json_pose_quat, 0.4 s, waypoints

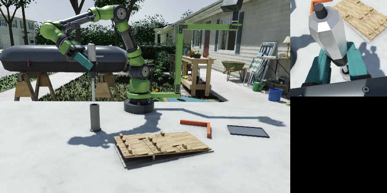R 298 -188 275, 19 77 -61, 97 -23 0, 30. Camera 1157 4 359, -97 2 -24, 2 100 1
{"arm": {"position": [0.298, -0.188, 0.275], "rotation": [0.272, -0.705, -0.555, -0.347], "gripper": 0.030}}

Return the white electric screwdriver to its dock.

{"arm": {"position": [0.297, -0.188, 0.207], "rotation": [0.273, -0.705, -0.555, -0.348], "gripper": 0.000}}
